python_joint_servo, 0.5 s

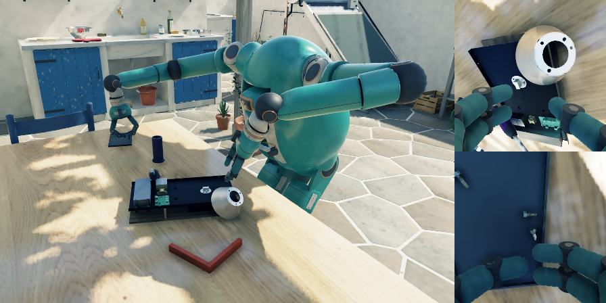R joints 58 71 -35 76 82 -94 -152, 497 -445 24, -14 8 -99, -96 24 15, 4, tips 0 -11 129, 12 10 130, -12 10 130. L joints 54 102 -41 124 -65 51 86, 413 266 147, 15 -49 -86, 62 72 -30, 36, tips 0 27 145, 12 -26 147, -12 -26 147. Torso joints 423. Base. Camera 892 1031 590, -48 -78 -39, -86 52 1
right.servo_j([1.006, 1.236, -0.611, 1.326, 1.439, -1.632, -2.659])
right.gripper.move(0.004)
right.move_thumb(0.000, -0.011, 0.129)
right.move_index(0.012, 0.010, 0.130)
right.move_middle(-0.012, 0.010, 0.130)
left.servo_j([0.951, 1.787, -0.709, 2.162, -1.131, 0.895, 1.494])
left.gripper.move(0.036)
left.move_thumb(0.000, 0.027, 0.145)
left.move_index(0.012, -0.026, 0.147)
left.move_middle(-0.012, -0.026, 0.147)
torso.move(0.423)
base.move(0.000, 0.000, 0.000)

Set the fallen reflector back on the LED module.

right.servo_j([1.007, 1.235, -0.612, 1.325, 1.438, -1.632, -2.659])
right.move_index(0.012, 0.009, 0.130)
right.move_middle(-0.012, 0.009, 0.131)
left.servo_j([0.833, 1.881, -0.761, 2.103, -0.816, 0.747, 1.699])
left.move_index(0.012, -0.025, 0.147)
left.move_middle(-0.012, -0.026, 0.146)
